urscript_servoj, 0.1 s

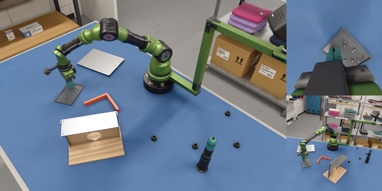R joints 15 49 -37 89 18 62 107, 368 -310 16, 0 0 -100, 13 99 0, 6. Camera 737 625 913, -49 -49 -72, -72 70 1
servoj([0.2648, 0.8633, -0.6444, 1.5546, 0.3118, 1.0879, 1.8714])
rq_move(239)

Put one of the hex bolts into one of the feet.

servoj([0.2636, 0.8596, -0.6465, 1.5541, 0.3080, 1.0927, 1.8714])
rq_move(255)
